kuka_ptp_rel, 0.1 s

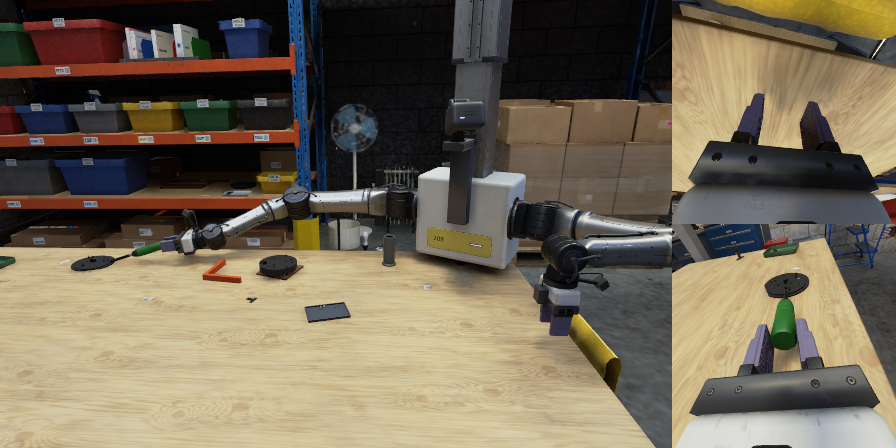R joints 91 71 -120 43 -7 -23 -57, 545 -903 64, 61 -78 -11, -79 -62 1, 30. L joints 111 73 -106 130 97 -89 -4, 380 330 55, 0 0 -100, 87 50 0, 46. Torso joints 91. Base. Camera 1361 417 583, -78 -55 -31, -57 82 -3

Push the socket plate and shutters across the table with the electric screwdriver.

R: PTP_REL {A1 -0.15, A2 -0.19, A3 0.04, A4 -0.43, A5 -0.02, A6 0.24, A7 0.13}
R: GRIP(20.3)
